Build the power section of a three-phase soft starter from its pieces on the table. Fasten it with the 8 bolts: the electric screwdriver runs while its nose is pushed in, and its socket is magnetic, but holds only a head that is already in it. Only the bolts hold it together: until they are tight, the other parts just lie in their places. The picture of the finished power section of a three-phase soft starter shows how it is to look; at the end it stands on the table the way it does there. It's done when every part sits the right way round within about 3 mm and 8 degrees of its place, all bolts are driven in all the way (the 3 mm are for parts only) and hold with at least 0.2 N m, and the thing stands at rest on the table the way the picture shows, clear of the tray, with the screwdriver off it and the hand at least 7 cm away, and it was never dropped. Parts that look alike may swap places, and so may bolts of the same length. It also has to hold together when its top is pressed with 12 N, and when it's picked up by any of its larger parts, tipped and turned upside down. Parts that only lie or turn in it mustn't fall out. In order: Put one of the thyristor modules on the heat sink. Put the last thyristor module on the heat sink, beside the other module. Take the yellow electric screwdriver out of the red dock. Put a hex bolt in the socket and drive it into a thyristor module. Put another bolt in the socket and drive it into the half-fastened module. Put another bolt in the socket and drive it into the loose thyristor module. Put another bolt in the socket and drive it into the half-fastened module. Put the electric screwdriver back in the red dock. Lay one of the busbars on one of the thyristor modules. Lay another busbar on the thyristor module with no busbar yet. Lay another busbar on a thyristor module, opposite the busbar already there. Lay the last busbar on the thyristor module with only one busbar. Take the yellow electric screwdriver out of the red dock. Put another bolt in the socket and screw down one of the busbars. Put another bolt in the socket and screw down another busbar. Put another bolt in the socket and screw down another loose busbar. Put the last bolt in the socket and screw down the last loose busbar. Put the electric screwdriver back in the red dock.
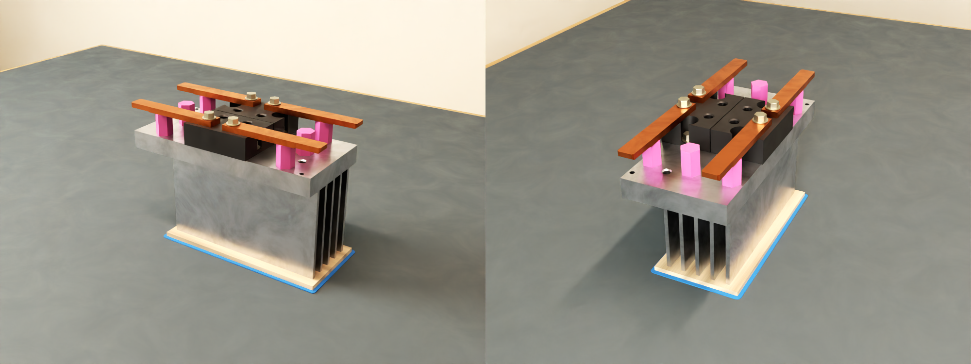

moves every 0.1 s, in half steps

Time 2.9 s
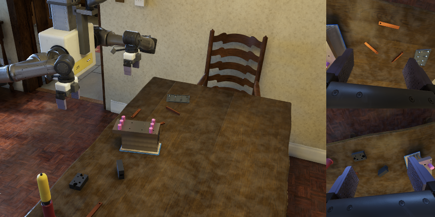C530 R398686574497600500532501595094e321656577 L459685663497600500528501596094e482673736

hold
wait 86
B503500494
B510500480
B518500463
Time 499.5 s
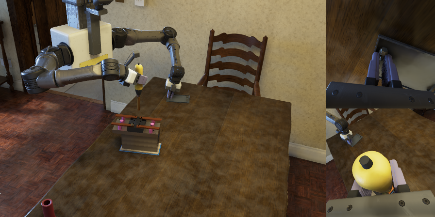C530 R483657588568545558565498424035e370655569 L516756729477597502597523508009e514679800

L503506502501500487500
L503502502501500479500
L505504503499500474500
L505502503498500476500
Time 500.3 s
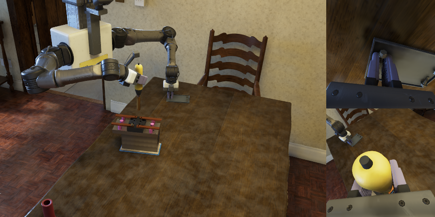C530 R483657588568545558565498424035e370655569 L517758730499600502600501508009e513679802

L500500500501500498491
hold
L501500498500500500500
hold
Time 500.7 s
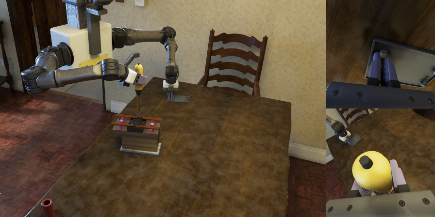C530 R483657588568545558565498424035e370655569 L517758730500600502600500508005e513679802

L501500498
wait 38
L500498500
L500484500
L499466497
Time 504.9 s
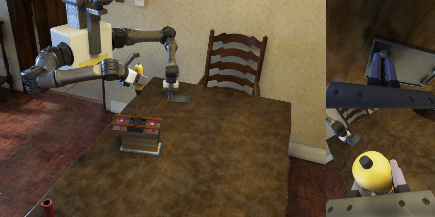C530 R483657588568545558565498424035e370655569 L517757730499600502600500508005e513679802

L496454484500508493500
L491450464502520485500
L485456435504534474500e531498451
L479466415503542467500
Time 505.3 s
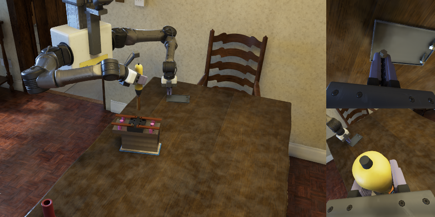C530 R483657588568544558565498424035e370655569 L516748723510599502599490495005e515678799

L476472411503544464500
L478476419503540467500
L482480433502534473500
L486482442502530478500e523502434
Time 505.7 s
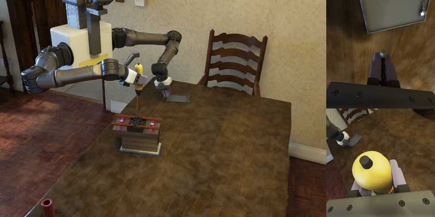C530 R483657588568545558565498424035e370655569 L513743709531595499590471469005e523680782

L482482440503530476500
L480478432503534472500
L479478429502534473500
L482480436501532475500
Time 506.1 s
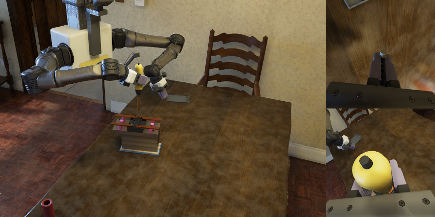C530 R483657588568545558565498424035e370656569 L510739695548587491572455447005e527681766

R500500500 L484482441502530478500
L484482441503530476500e507492430
L481478435502532473500
L479474427501536471500
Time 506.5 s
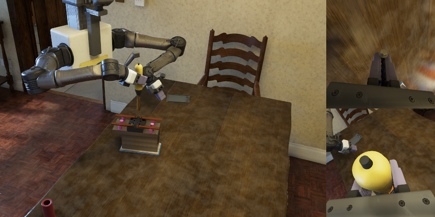C530 R483657588568545558565498424035e370656569 L507735682559578480550445433005e528680752

L477478433502534473500
L481480442502528478500
L484480441502528478500
L481478430504534474500e492478435
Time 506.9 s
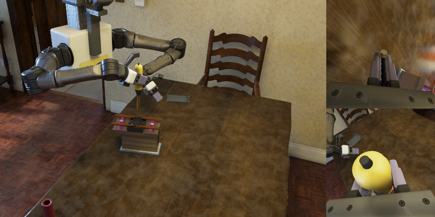C530 R483657588568545558565498424035e370656569 L504731671566569469527440425005e527678738

L478478428502536473500
L480478432502534473500
L479480441503530476500
L480480444502528478500
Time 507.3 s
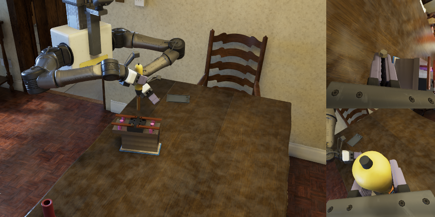C530 R483657588568545558565498424035e370656569 L500725655568555452493440421005e525674726

L477478437501532475500e486472450
Re499494502 L476476427503536472500
L477476430502534473500
L479480438502530478500
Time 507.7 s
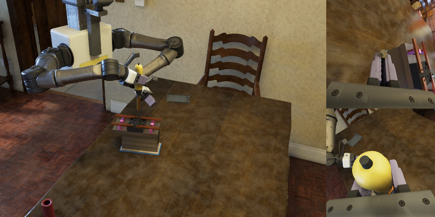C530 R483657588568544558565498424035e370655569 L496720640564544437464445425005e522668715

L478482443502530478500
L475480436503532476500
L472476430502534473500
L472478430502534473500e477466461
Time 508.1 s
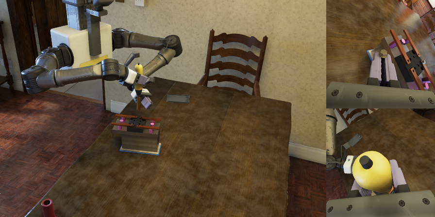C530 R483657588568545558565498424035e370655569 L491716626556534424439455435005e518663708

L476480439501532475500
L479482445502528478500
L477482437504532474500
L469476423504540470500
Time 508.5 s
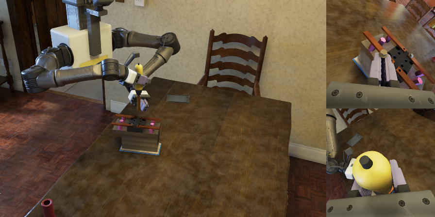C530 R483657588568545558565498424035e370655569 L487712615545528415422466448005e513657701

L464472413503544467500e467464462
L464474413503544467500
L473478421502534473500
L486486431501524482500
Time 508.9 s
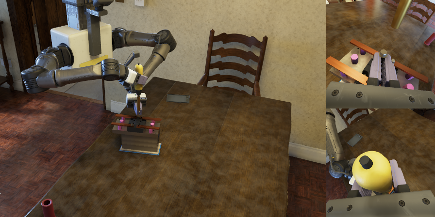C530 R483657588568545558565498424035e370655569 L479706595522522405404489475005e507651693

L496494444501512491500
L504498458
L504500477
hold
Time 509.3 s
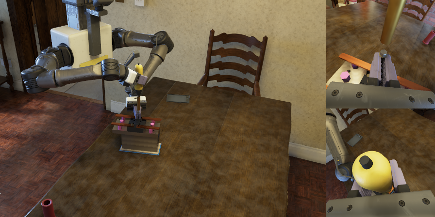C530 R483657588568545558565498424035e370655569 L479705585518521404402493481005e503652689

L501500498
hold
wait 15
L500496496
L502492489
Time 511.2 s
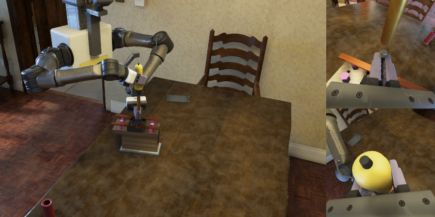C530 R483657588568544558565498424035e370655569 L479705585518521404402493480005e503652689

L503488488
L502486492e493486496
L502488497
hold
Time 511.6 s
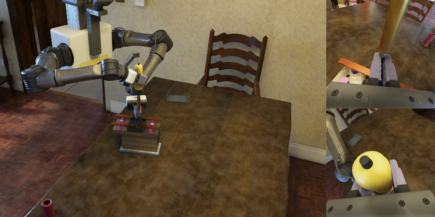C530 R483657588568544558565498424035e370655569 L479702583518521404402493481005e502650688

hold
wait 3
L501498498
L501494498
L500492500
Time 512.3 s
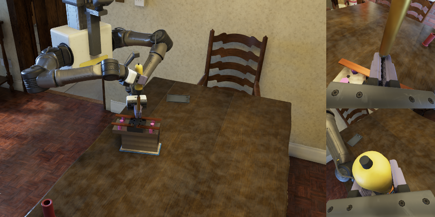C530 R483657588568545558565498424035e370655569 L480702583518521404402493480005e502650688

L500492500
hold
L501494498
L501494498
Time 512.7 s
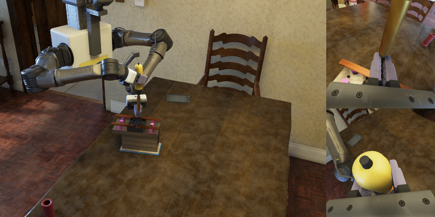C530 R483657588569544558565498424035e370655569 L480701583518522404402493480005e502649688

L500492500
L500492500
L500492500
L501492498
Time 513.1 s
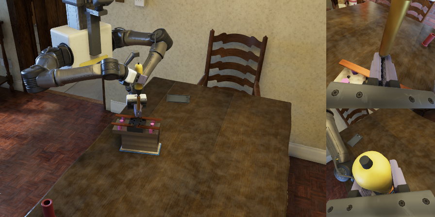C530 R483657588569544558565498424035e370655569 L480700583518522404402493480005e502648688

L501492498
hold
hold
L500498500
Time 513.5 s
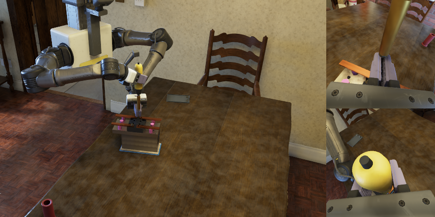C530 R483656588569544558565498424035e370655569 L480700583517522404402493481004e502648688

L500500500
L500502500
hold
hold
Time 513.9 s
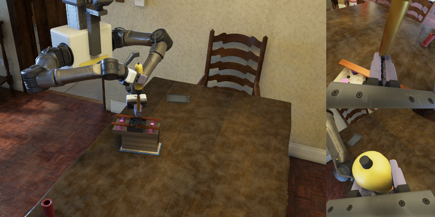C530 R483657588569545557565498424035e370655569 L479701583518521404402493480005e502649688

hold
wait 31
L500504500
L502512501
L500520507
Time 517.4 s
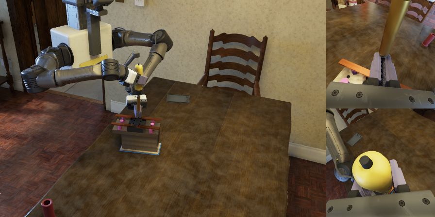C530 R483658588568545558565498424035e370655569 L480702583518521404402493480005e502650688

L499522513
L498516511
hold
L498504499
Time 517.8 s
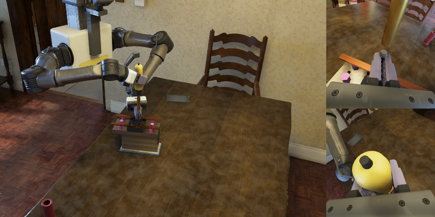C530 R483657588568545558565498424035e370655569 L479705585518521404402493480005e503652689

hold
hold
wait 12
L500498500
L501492494494500499500
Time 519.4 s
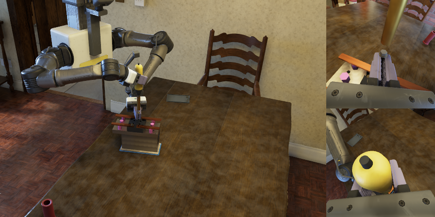C530 R483657588568544558565498424035e370655569 L479705585518521404402493480005e503652688

L503486488490500497500
L502486489492500498500
L500484496
L501488498
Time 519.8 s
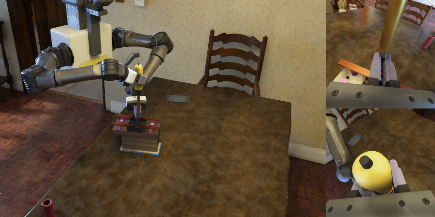C530 R483657588568545558565498424035e370655569 L479702583518516403402494481005e503653688

L503492499
L501496498
hold
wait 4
L499502502
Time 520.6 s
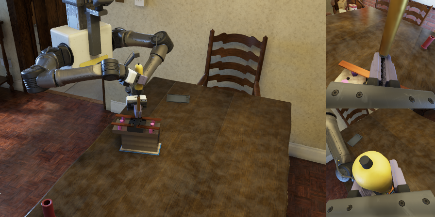C530 R483657588568545558565498424035e370655569 L480701583518516403402494481005e503652688

hold
hold
hold
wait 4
L500496500
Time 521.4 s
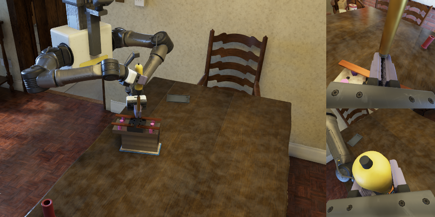C530 R483657588568545558565499424035e370655569 L479701584518516403402494481005e503652688

L500494500
L500492500
L500492500
L500492500
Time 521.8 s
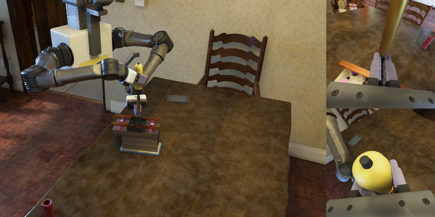C530 R483657588568544558565499424035e370655569 L479701584518517403402494481005e503652689

L500492500
L500492500
L498492499
L500492500
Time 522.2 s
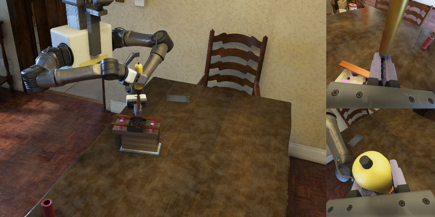C530 R483657588568544558565499424035e370655569 L479700584518517403402494481005e503651689

L500492500
L500492500
L500492500
hold
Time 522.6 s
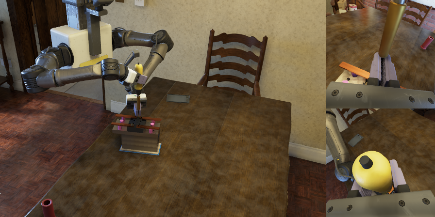C530 R483657588568544558565499424035e370655569 L479699584518517403402494481004e503651689

L500498500
L500502500
L500506500
hold
